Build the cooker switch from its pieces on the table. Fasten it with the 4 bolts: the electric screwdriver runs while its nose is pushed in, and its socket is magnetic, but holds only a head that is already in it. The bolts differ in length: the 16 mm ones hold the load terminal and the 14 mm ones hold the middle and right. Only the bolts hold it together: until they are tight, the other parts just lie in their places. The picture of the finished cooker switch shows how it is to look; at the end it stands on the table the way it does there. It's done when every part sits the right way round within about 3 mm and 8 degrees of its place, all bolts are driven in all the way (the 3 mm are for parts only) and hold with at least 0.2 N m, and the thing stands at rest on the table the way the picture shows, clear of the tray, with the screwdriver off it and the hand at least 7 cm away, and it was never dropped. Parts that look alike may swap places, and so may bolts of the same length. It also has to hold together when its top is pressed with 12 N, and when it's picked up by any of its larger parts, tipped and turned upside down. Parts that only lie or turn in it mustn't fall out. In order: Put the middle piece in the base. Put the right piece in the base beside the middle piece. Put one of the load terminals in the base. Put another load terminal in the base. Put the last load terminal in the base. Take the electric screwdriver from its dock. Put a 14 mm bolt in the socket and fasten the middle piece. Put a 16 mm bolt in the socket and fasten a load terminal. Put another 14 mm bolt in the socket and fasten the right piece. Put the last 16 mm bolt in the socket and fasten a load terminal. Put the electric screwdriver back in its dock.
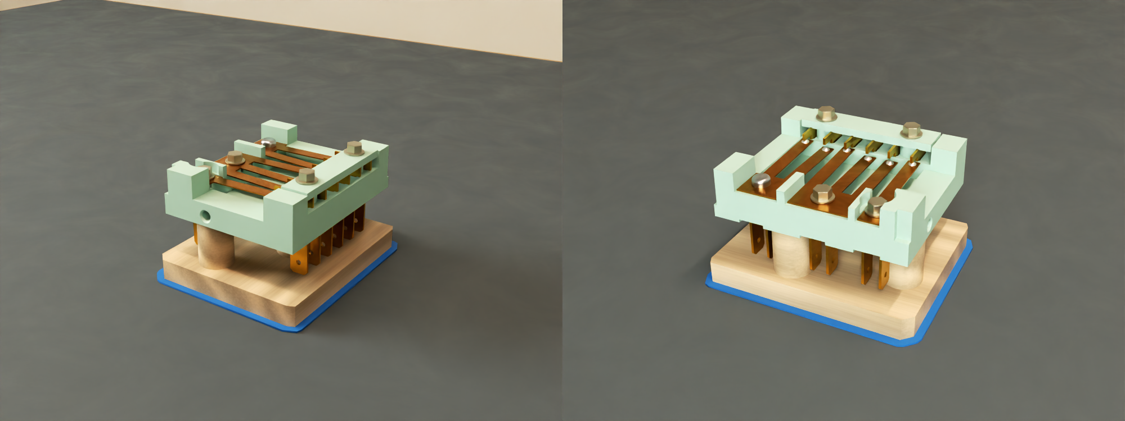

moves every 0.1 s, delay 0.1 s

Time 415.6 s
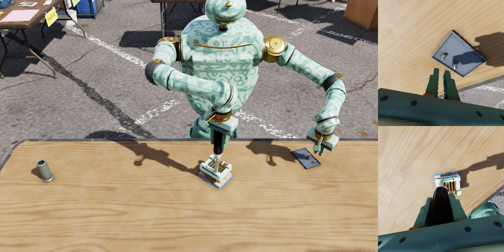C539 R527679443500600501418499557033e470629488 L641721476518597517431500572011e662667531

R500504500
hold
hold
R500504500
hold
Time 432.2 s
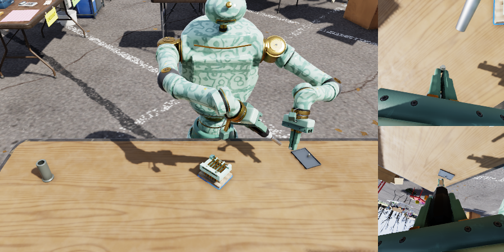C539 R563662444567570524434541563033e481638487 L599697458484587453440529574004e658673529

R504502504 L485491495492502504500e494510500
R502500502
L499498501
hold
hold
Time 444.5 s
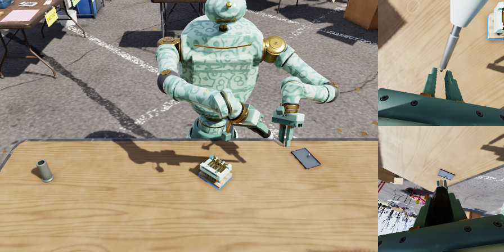C539 R563663445568570524435541563033e480638487 L592690456492588453440533572018e652669519

R474493507497500506500 L500472515500500500503
R462498512496500510500 L505470517501499500500
R453503517495500514500 L510475517503498500494
R449506519495500516500 L519492518506495502500
R449508518495500516500 L526511519508493503500
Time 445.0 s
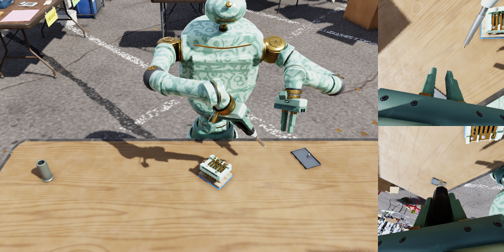C539 R545663450554582518428534561033e461633488 L595678464493589455438531572015e658659521

R448508518494500517500 L532526520510491503500
R449507519494499517500 L534534520511490502497
R456509519496499516500 L535537520511489502507
R468513517497500513500 L536537519511489502500
R483517512497500510500 L536536518511489501500
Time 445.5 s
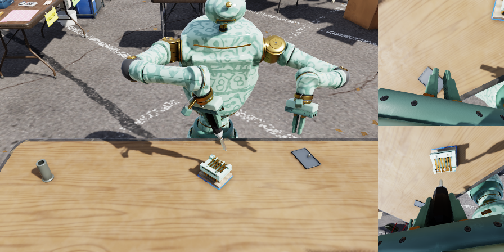C539 R520668459528596509421518558033e445627494 L612694474495596471424515564012e668659538

R495517507498500506500 L534536518511489501500
R501513503499500503500 L532535519511488500500
R503507501 L531534520511489500503
R502502501500500501500 L531534519510489499500
L530532517509490499496
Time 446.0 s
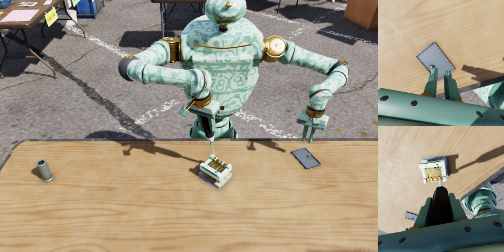C539 R518676462520598506419513558033e445629494 L630713484497599490413502549015e672658549

L523523513507492499500
L515514509505495499500
L507507505
hold
L500499501
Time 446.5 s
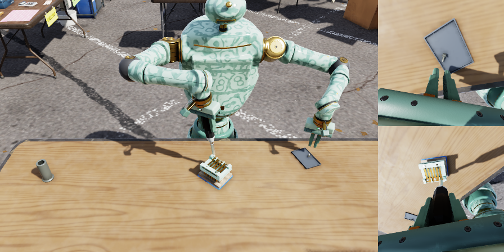C539 R519676462519598507419512558033e445629494 L639722488499600499408499539011e672657552

hold
hold
hold
hold
hold
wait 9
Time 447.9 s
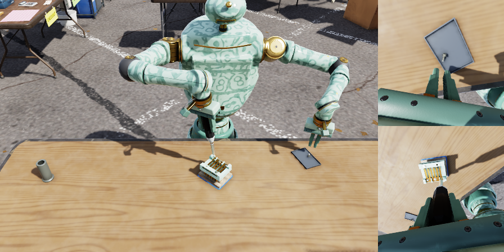C539 R519676462519598507419512558033e445629494 L639722488499600499408500540011e672657552

hold
hold
hold
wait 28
R500499501
R500501501
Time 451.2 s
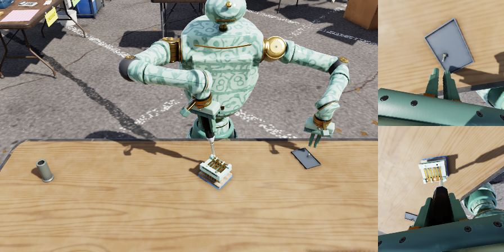C539 R519676462519598507419512558033e445629494 L639722488499600499408500540011e672657552

R500502502
R499503502
R499503502
R500504502
R500503502
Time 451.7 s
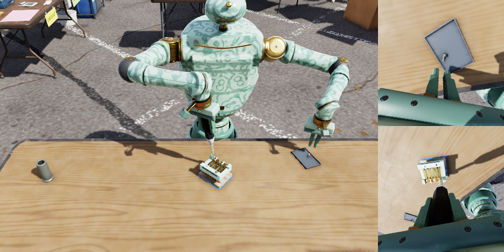C539 R519678462519598506419512558033e445630494 L639722488499600499408500540011e672657552

R501503502
R501502501
R500501501
R499500500
R500498501
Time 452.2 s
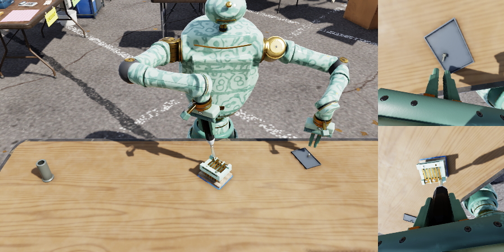C539 R519680462520598507419512558033e445631494 L639722488499600499408500540011e672657552

hold
hold
hold
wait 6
R499499500
R498499499499499500500
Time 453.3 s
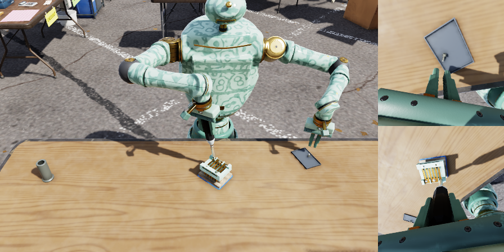C539 R519680462519598507419512558033e445631494 L639722488499600499408500540011e672657552

hold
hold
R501498501499500502500
R505497502499500505500
R510497504498501508500
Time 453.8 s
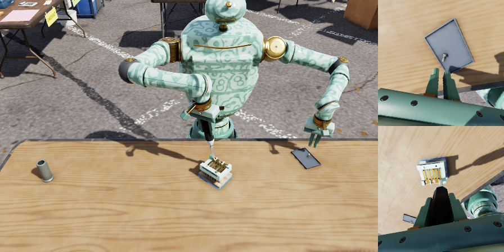C539 R519680462517598505419511557033e446630493 L639722488499600499408500540011e672657552

R514498505497501510500
R515498506496500510500
R513497505497500509500
R509497504498500506500
R505498502
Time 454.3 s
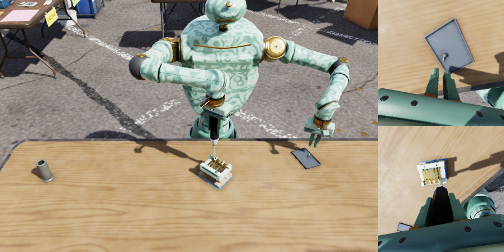C539 R526679464501600500418500557033e458624491 L639722488499600499408500540011e672657552

hold
R500498501500500500500
R500498501
hold
hold
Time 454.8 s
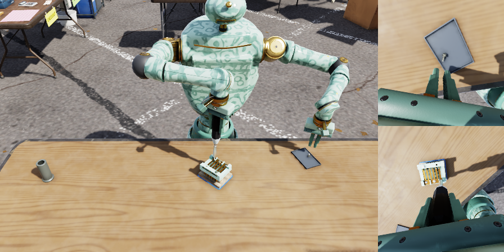C539 R526679465500600500418500557033e459624491 L639722488499600499408500540011e672657552

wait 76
R500499501
R500501501
R500503501
R500505500
R500505500
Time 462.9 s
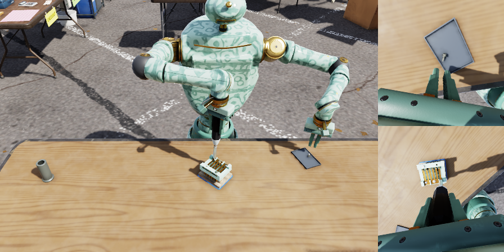C539 R526681464500600500418500557033e459625490 L639722488499600499408500540011e672657552

R500505501
R500506501
hold
hold
hold
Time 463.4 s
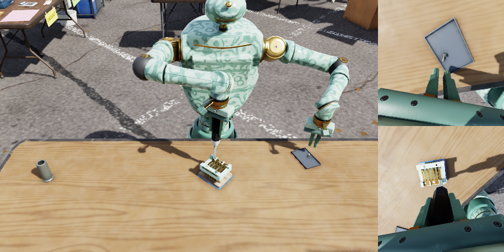C539 R527682465499600500418500557033e459625490 L639722489499600499408500540011e672657552

R500504501
hold
hold
hold
R500504500
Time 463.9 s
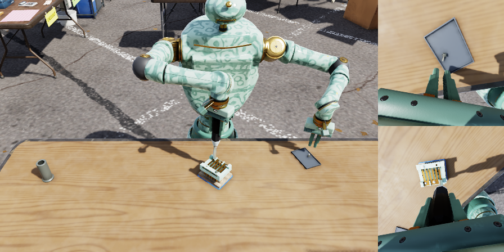C539 R527682465499600499418500557033e459626490 L639722489499600499408500540011e672657552

hold
hold
R500504501
hold
hold
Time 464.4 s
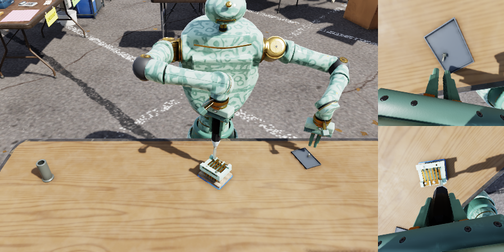C539 R527683465499600499418500557033e459626490 L639722489499600499408500540011e672657552

R499504500
hold
R500504500
hold
R500504501
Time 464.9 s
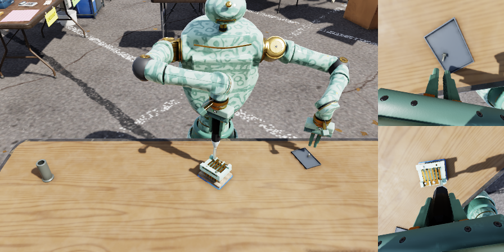C539 R527683465499600500418500557033e459626490 L639722489499600499408500540011e672657552

hold
hold
R500504500
hold
R500504500
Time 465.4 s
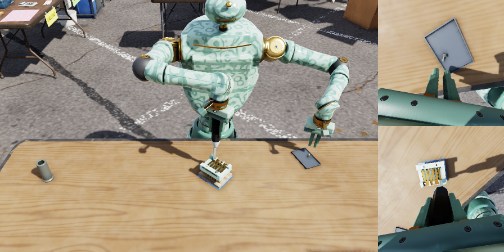C539 R527683465499600500418500557033e459626490 L639722489499600499408500540011e672657552

hold
R499505501
hold
R500504501
hold
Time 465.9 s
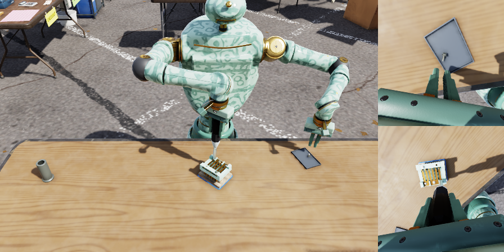C539 R526683465499600499418500557033e459626490 L639722489499600499408500540011e672657552

R500505500
hold
hold
hold
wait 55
R500503500 L499503498
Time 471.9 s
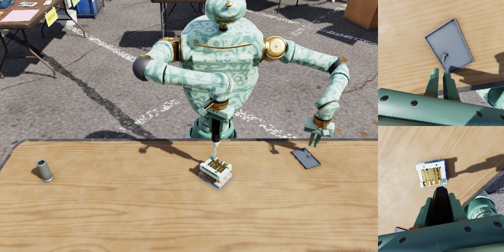C539 R527683465499600500418500557033e459626490 L639722489499600499408500540011e672657552

R500501500 L497508495500499500500
R500497500 L496513493500498500500
R500494501 L497516491500497500500
R500489501 L498515493
R500482501 L499511497500499500500
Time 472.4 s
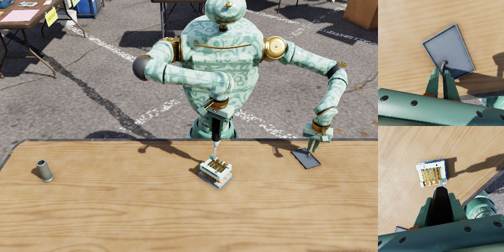C539 R526681464499600500418500557033e459625490 L637729485499600500407499537011e670662548

R501477501 L500507500
R500478501 L500505501
R500484501
R500491501 L500501501
L500501501
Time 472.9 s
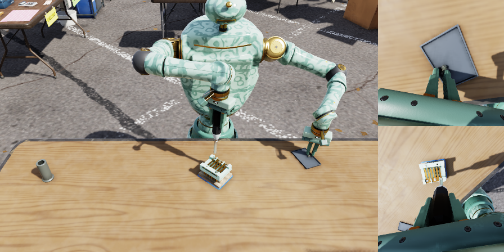C539 R527673465500600500418500557033e459620491 L637731485499600500407499536011e670664548

hold
hold
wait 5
L499500501
L499501501
L499501501
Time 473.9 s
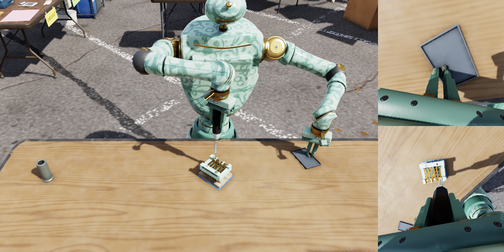C539 R527673465500600500418500557033e459620491 L637732485499600499407499536011e670664548

L499501501
L499501501
L500501501
L500499501
hold
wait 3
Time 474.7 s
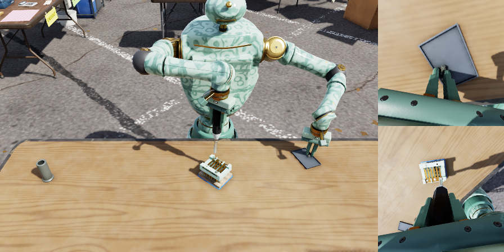C539 R527673465500600500418500557033e459620491 L637732485499600499407499536011e670664548

hold
hold
hold
hold
L500500500500500500489
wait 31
R502496500500500499500 L500497501
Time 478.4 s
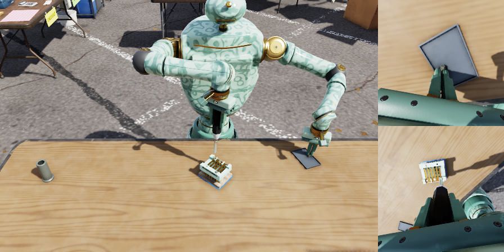C539 R527673465500600500418500557033e459620491 L637732485499600500407499536004e670664548

R506494498501500498500 L500493501
R512490495502500497500 L499485500499500500500
R518486492502500495500 L497478499498500501500
R525481489502500493500 L489477494495502504500
R530478486503500492500 L478479488490504507500
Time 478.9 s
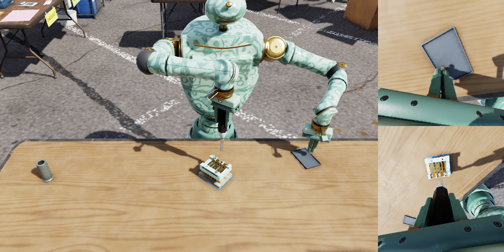C539 R534667461507600504418504557033e465619491 L635724484497600496407499537004e671661549

R532476484503500492500 L466482482485506511500
R531476483503500492500 L456483479480508514500
R531475484503500491500 L449482477476510515500
R532475485503500491500 L447482478474510514500
R530480486502500492500 L449482479473509514500
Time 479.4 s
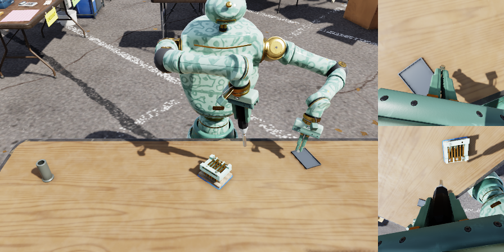C539 R551655452522597511419512558033e484617491 L612715473473589464415495552004e671663550

R525489489502500494500 L452482478473508514500
R518498492501500496500 L451482477473508513500
R512506497501501497500 L450482477473507512500
R507511500 L451481479472506511500
R505512503 L453480482473505511500
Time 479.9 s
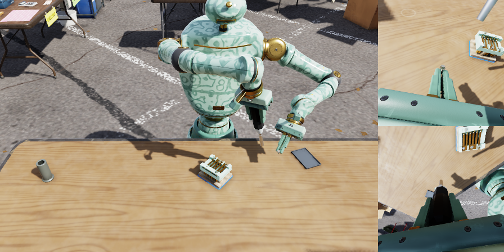C539 R560656449529595513421516559033e495620492 L587706461449555434423505563004e665677549

R503509503 L462483486478504509500
R502505503 L472489489484502506500e481527498
R500503502 L483494494490501503500
hold
L499499501
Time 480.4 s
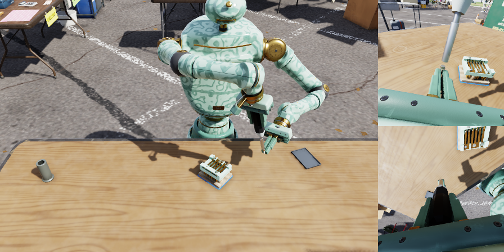C539 R561660450529595513421516559033e494622491 L574701455442532425424514564004e657689548

hold
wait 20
L499497500499500501500
L499496500
L499496500
L499496501
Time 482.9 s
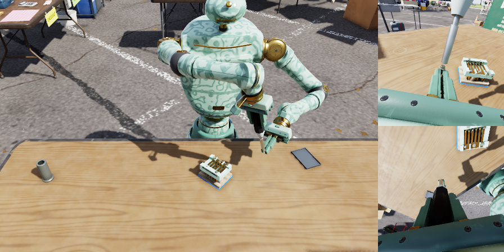C539 R561660450529595513421516559033e494622491 L574700455442531425424514564004e657689548

L499496501
L499496500
L498497500
L498497501
L499497501
